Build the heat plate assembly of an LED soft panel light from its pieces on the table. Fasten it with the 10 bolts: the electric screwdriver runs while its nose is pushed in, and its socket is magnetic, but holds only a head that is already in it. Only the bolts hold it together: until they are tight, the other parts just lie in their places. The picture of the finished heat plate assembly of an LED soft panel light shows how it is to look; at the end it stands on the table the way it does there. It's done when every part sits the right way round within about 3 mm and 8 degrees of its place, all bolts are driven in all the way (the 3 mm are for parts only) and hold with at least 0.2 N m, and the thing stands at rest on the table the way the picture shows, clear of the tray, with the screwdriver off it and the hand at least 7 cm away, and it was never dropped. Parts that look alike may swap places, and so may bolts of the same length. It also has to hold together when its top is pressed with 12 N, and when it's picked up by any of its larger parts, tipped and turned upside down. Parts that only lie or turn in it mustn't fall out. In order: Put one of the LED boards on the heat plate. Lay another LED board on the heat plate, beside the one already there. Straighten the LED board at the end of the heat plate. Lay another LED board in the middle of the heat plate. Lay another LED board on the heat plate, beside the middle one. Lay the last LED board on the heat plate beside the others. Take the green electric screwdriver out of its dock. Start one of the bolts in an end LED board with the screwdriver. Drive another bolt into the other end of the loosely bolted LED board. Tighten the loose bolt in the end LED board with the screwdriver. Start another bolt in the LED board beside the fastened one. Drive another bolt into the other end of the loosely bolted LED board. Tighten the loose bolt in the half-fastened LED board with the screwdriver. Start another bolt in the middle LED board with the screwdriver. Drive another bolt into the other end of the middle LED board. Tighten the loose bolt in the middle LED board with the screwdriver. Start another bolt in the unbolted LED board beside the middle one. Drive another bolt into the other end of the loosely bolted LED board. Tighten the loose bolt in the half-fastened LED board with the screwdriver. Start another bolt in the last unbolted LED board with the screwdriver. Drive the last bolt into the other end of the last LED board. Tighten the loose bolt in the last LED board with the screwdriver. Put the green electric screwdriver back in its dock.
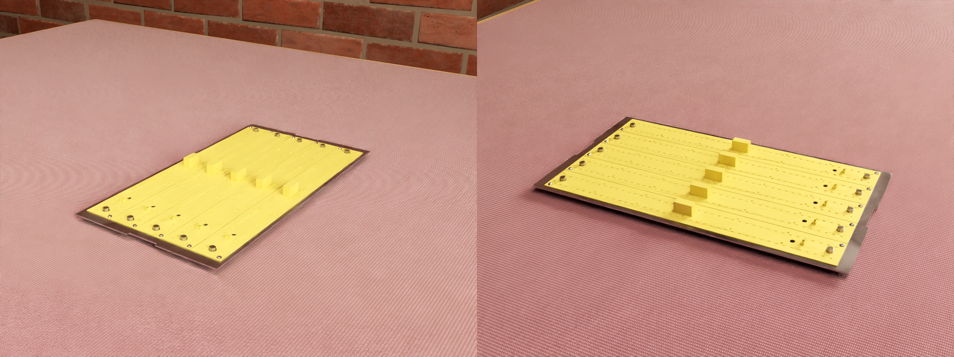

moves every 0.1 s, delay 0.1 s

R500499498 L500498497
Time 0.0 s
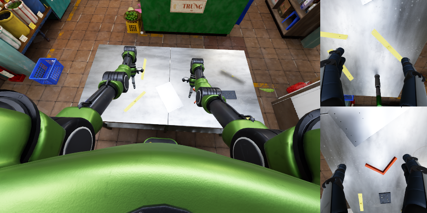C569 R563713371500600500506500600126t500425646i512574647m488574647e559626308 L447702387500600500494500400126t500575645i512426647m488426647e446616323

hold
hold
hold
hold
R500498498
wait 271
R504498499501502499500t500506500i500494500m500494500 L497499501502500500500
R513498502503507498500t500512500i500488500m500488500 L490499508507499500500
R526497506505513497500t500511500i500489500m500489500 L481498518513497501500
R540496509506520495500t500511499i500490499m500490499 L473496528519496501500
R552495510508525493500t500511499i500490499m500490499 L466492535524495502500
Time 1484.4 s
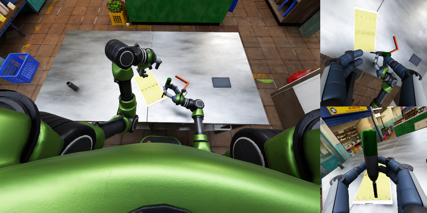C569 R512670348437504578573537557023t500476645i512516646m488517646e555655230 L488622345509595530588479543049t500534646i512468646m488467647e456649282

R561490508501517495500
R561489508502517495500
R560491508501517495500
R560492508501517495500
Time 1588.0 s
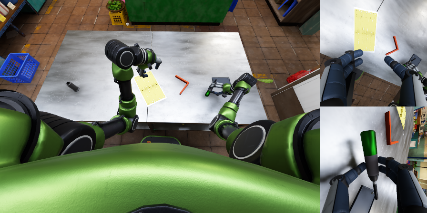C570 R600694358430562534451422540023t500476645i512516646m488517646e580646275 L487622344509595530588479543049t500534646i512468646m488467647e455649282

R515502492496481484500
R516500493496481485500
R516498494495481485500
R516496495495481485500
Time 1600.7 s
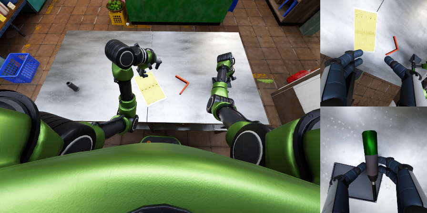C570 R620693364503592461405491471023t500476645i512517647m488516646e574634299 L487622344509595530588479543049t500534646i512468646m488467647e455649281

R501483493492500497500
R501482493492501497500m500485494
R501485494494501498500
R501489494496500499500
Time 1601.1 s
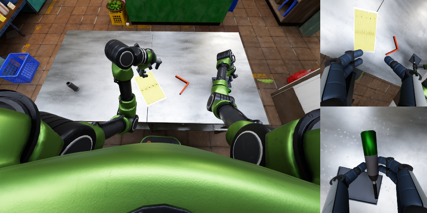C570 R621688362506588453404492472023t500476645i512517647m488517647e574632301 L487622344509595530588479543049t500534646i512468646m488467647e455649281

R501494495
hold
hold
hold
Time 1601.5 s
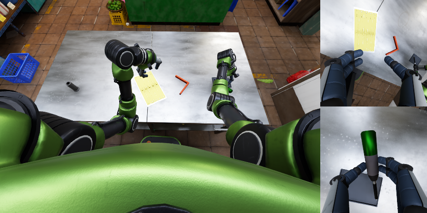C570 R622687361507587450404491472023t500476645i512517647m488517647e575632301 L487622344509595530588479543049t500534646i512468646m488467647e455649281

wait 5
Rm500484493
hold
hold
hold
Rm500484494
hold
hold
hold
hold
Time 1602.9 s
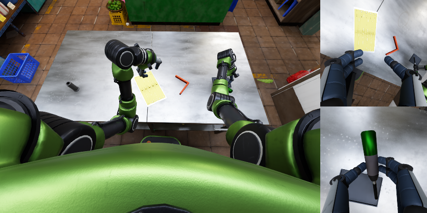C570 R622687361507587450404491472023t500476645i512516647m488517646e575632301 L487622344509595530588479543049t500534646i512468646m488467647e455649281

hold
hold
hold
hold
hold
hold
hold
hold
hold
hold
hold
hold
hold
hold
Rm500484493
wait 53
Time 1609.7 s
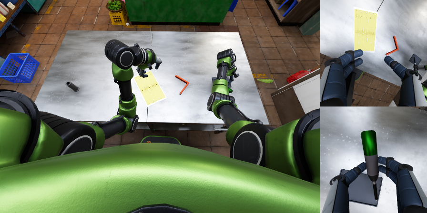C570 R622687361507587450404491472023t500476645i512516646m488517646e575632301 L487622344509595530588479543049t500534646i512468646m488467647e455649281

R497493500501501500500t500520493
R494485500502501501500
R482485503505503504500
R467493507508505509500
R453502510511508513500i500482492
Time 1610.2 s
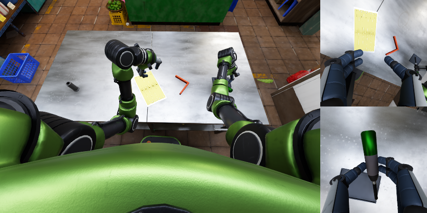C570 R620684361505588452404491473023t500476645i512516646m488517646e574633300 L487622344509595530588479543049t500534646i512468646m488467647e455649281

R446507510512510515500
R442507509512511516500
R438505510511512517500
R436501510510513518500
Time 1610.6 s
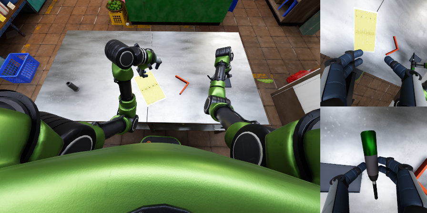C570 R603686365486593465404478481023t500476645i512516646m488516646e571635298 L487622344509595530588479543049t500534646i512468646m488467647e455649281

R434498510509514519500
R434496508508514519500
R436496505506514519500
R438493503505514519500t500521492
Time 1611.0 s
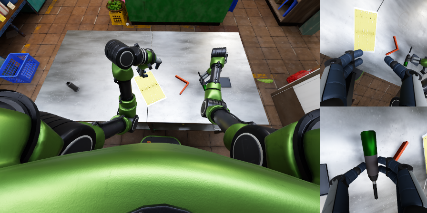C570 R583686369465591477408463491023t500476645i512516646m488516646e567638295 L487622344509595530588479543049t500534646i512468646m488467647e455649281

R439489502503515519500
R440487502502515519500
R441487501501515520500
R443487498499515520500
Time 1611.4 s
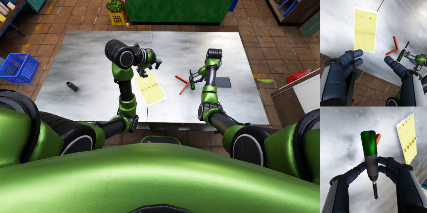C570 R559683371441581491419442504023t500476645i512516646m488516646e564641291 L487622344509595530588479543049t500534646i512468646m488467647e456649281

R446485495498515520500
R449484492496515519500
R450485490495514519500
R451486488493514519500
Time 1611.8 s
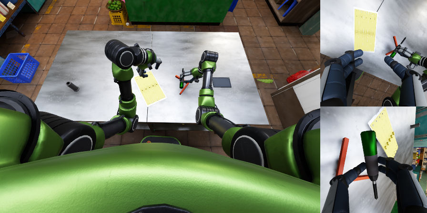C570 R540679370424565502436425518023t500476645i512516646m488516646e561644287 L488622344509595530588479543049t500534646i512468646m488467647e456649281

R452486488492513519500
R454486488491513519500i500483493
R457486488490513518500
R460487487488512518500
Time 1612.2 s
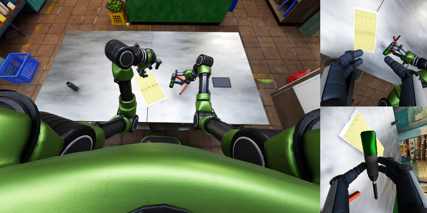C570 R523674366413548510457416534023t500476645i512516646m488516646e558647282 L488622344509595530588479543049t500534646i512468646m488467647e456649282

R461488486487511517500
R463489484486510517500
R464490483486510517500
R467491482485509516500
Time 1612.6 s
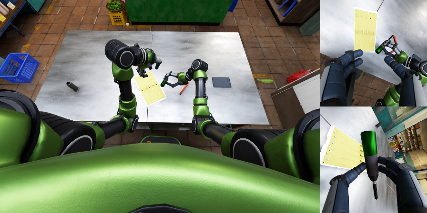C570 R509670362407532517480416551023t500476645i512516646m488516646e556649276 L488622344509595530588479543049t500534646i512468646m488467647e456649282

R469492483484508516500
R471494483483507515500
R473495482482506515500
R475496480482505514500
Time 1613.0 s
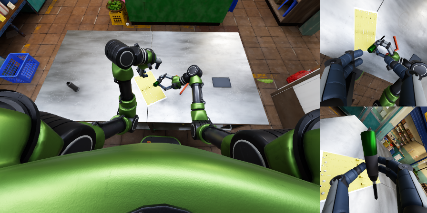C569 R498667357404519522501426567023t500476645i512516646m488516646e555651270 L488622344509595530588479543049t500534646i512468646m488467647e456649282

R477497479481504514500
R479498478481504513500
R480499477480503513500
R483499477480502513500
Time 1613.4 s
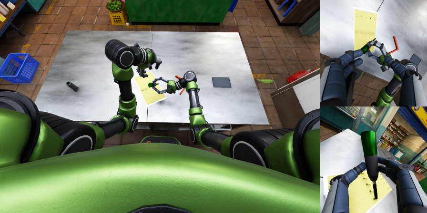C570 R490666350403508524516444581023t500476645i512516646m488516646e554653265 L488622344509595530588479543049t500534646i512468646m488467647e456649282

R484500476480500512500
R486501476480499512500
R486501476479499511500
R487501476480498511500
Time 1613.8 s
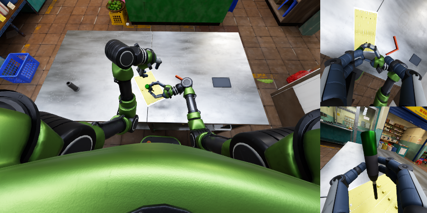C569 R484666343403501525523467592023t500476645i512516646m488516646e554654259 L488622344509595530588479543049t500534646i512468646m488467647e456649282

R489501478481497510500
R492503480484497508500
R494505482487497507500
R497509488491498505500
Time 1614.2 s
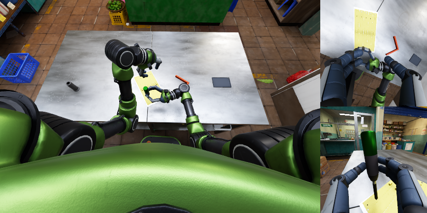C569 R480667335403495523523492597023t500476645i512516646m488516646e554654255 L488622345509595530588479543049t500534646i512468646m488467647e456649282

R498513493
R499512498
R500507499
hold
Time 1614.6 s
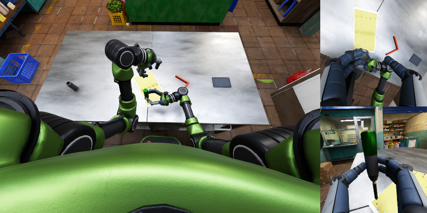C569 R479670332403492522522501598023t500476645i512516646m488516646e553655255 L488622345509595530588479543049t500534646i512468646m488467647e456649282

R500500499
hold
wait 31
R502501498
R504502498
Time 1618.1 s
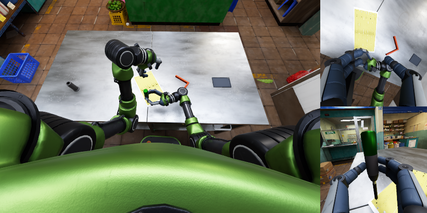C569 R479671332403492522522501598023t500476645i512516646m488516646e553655255 L488622345509595530588479543049t500534646i512468646m488467647e456649282

R504503498
hold
R501501499
R500501499
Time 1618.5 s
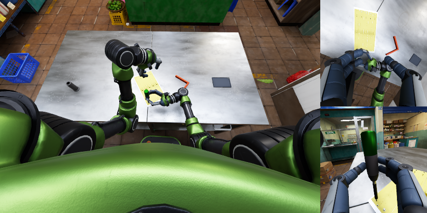C569 R480672332403492522522501598023t500476645i512516646m488516646e554655255 L488622345509595530588479543049t500534646i512468646m488467647e456649282

hold
R500501499
hold
hold
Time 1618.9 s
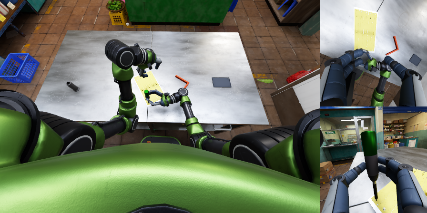C569 R480673332403492522522501598023t500476645i512516646m488516646e554655255 L488622345509595530588479543049t500534646i512468646m488467647e456649282

R500500499
Ri500484494
R499500499
R499501499
R500502499i500483493
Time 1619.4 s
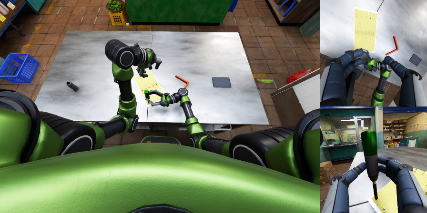C569 R480673332403492522522501598023t500476645i512516646m488517646e553655255 L488622345509595530588479543049t500534646i512468646m488467647e456649282

R500502498
R500502498
R500502499
R500502499
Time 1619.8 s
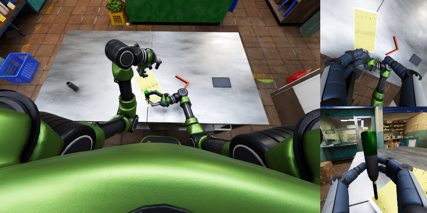C569 R480674332403492522522501598023t500476645i512516646m488517646e553655255 L488622345509595530588479543049t500534646i512468646m488467647e456649282

R500499499
hold
hold
hold
hold
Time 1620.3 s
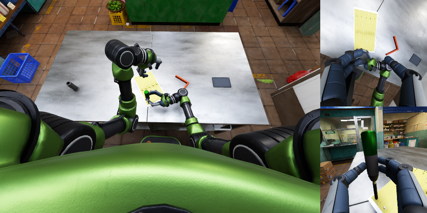C569 R480674332403492522522501598023t500476645i512516646m488517646e553655255 L488622345509595530588479543049t500534646i512468646m488467647e456649282

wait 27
R501501499
R501503499
R500504499
R500505499
hold
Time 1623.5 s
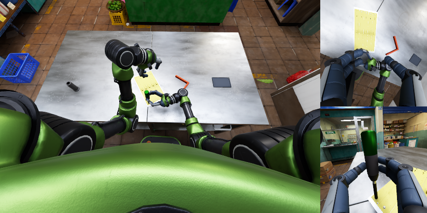C569 R481674332403492522522501598023t500476645i512516646m488517646e553654256 L488622345509595530588479543049t500534646i512468646m488467647e456649282

R500504499
hold
hold
hold
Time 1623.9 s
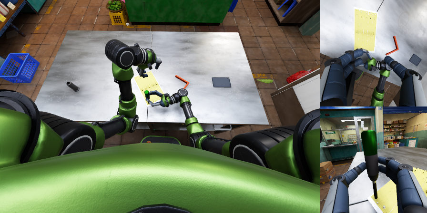C569 R480675332403492522522501598023t500476645i512516646m488517646e553654256 L488622345509595530588479543049t500534646i512468646m488467647e456649282

hold
hold
R500503499
hold
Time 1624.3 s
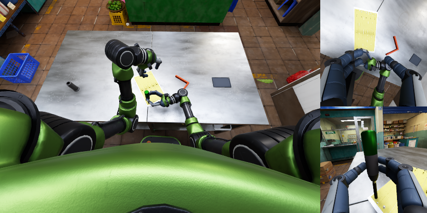C569 R480675332403492522522501598023t500476645i512516646m488517646e553654256 L488622345509595530588479543049t500534646i512468646m488467647e456649282

hold
hold
hold
hold
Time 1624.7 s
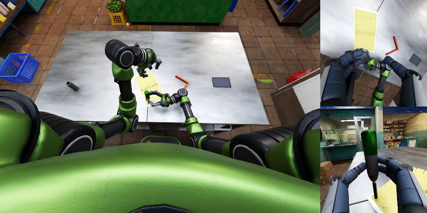C569 R480675332403492522522501598023t500476645i512516646m488517646e553654256 L488622345509595530588479543049t500534646i512468646m488467647e456649282

hold
R500500499
R500498499
R500497499
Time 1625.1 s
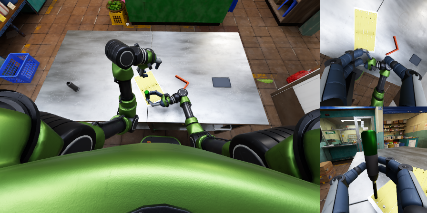C569 R480675332403492522522501598023t500476645i512516646m488517646e553654256 L488622345509595530588479543049t500534646i512468646m488467647e456649282

hold
R500498499
hold
hold
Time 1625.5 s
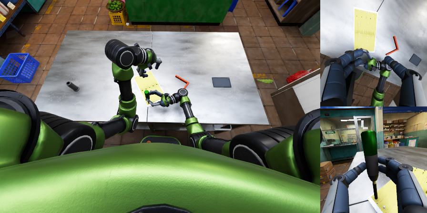C569 R481675332403492522522501598023t500476645i512516646m488517646e553654256 L488622345509595530588479543049t500534646i512468646m488467647e456649282

hold
hold
hold
hold
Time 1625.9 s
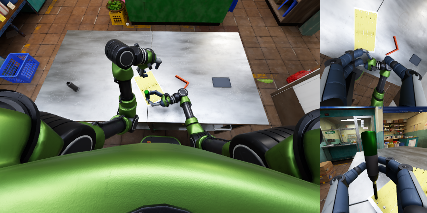C569 R481675332403493522522501598023t500476645i512516646m488517646e553654255 L488622345509595530588479543049t500534646i512468646m488467647e456649282

R500499499
hold
hold
hold
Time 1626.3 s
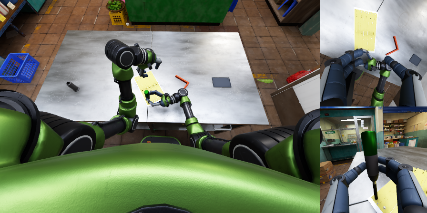C569 R481675332403493522522501598023t500476645i512516646m488517646e553654255 L488622344509595530588479543049t500534646i512468646m488467647e456649282

hold
hold
hold
hold
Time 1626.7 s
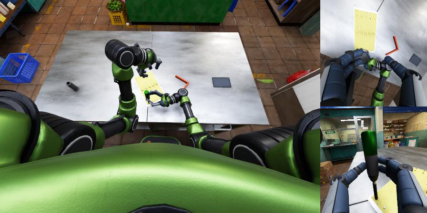C569 R481675332403493522522501598023t500476645i512516646m488517646e553654255 L488622345509595530588479543049t500534646i512468646m488467647e456649282

hold
hold
hold
hold
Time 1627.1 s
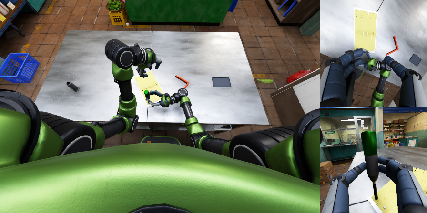C569 R481675332403493522522501598023t500476645i512516646m488517646e553654255 L488622345509595530588479543049t500534646i512468646m488467647e456649282

hold
hold
hold
hold
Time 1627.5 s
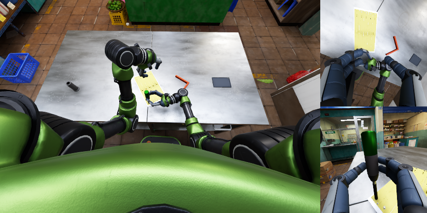C569 R481675332403493522522501598023t500476645i512516646m488517646e553654255 L488622345509595530588479543049t500534646i512468646m488467647e456649282

hold
hold
hold
hold
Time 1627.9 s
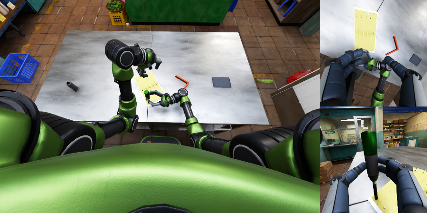C569 R481675332403493522522501598023t500476645i512516646m488517646e553654255 L488622345509595530588479543049t500534646i512468646m488467647e456649282

hold
hold
hold
L498504497499499500500
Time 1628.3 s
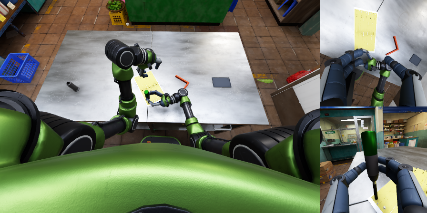C569 R481675332403493522522501598023t500476645i512516646m488517646e553654255 L488622345509595530588479543049t500534646i512468646m488467647e456649282

L495512493496496501500
L490523488492493501500
L486534482488490502500
L482543479485488503500
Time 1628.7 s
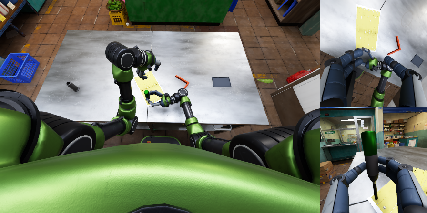C569 R481675332403493522522501598023t500476645i512516646m488517646e553654255 L486625343507596526586481547049t500534646i512468646m488467647e455650279

L480549477484486503500
L482550478484487503500
L487548481487489502500
L492542487491492502500
